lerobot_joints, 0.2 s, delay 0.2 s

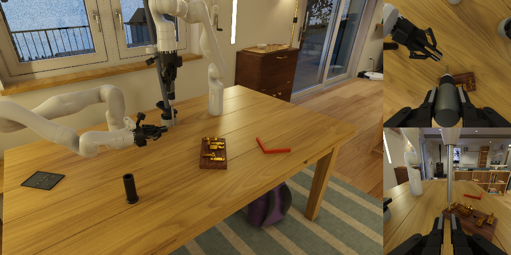R joints -77 86 -66 126 -3 42 115, 331 -210 174, -1 99 -12, 100 1 0, 10. L joints 66 36 15 46 -8 99 85, 335 -153 366, 1 1 -100, -63 78 0, 31. Camera 1186 -617 687, -73 49 -48, 57 82 -3
{"right_j1.pos": -77.3, "right_j2.pos": 85.8, "right_j3.pos": -65.7, "right_j4.pos": 126.1, "right_j5.pos": -3.5, "right_j6.pos": 41.5, "right_j7.pos": 115.4, "right_grip.pos": 12, "left_j1.pos": 66.4, "left_j2.pos": 35.7, "left_j3.pos": 14.6, "left_j4.pos": 46.0, "left_j5.pos": -7.9, "left_j6.pos": 99.1, "left_j7.pos": 85.1, "left_grip.pos": 36}

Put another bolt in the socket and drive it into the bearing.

{"right_j1.pos": -84.9, "right_j2.pos": 75.0, "right_j3.pos": -65.5, "right_j4.pos": 121.8, "right_j5.pos": 0.5, "right_j6.pos": 55.1, "right_j7.pos": 113.5, "right_grip.pos": 12, "left_j1.pos": 63.4, "left_j2.pos": 27.2, "left_j3.pos": 16.9, "left_j4.pos": 65.2, "left_j5.pos": -7.1, "left_j6.pos": 88.5, "left_j7.pos": 92.7, "left_grip.pos": 0}
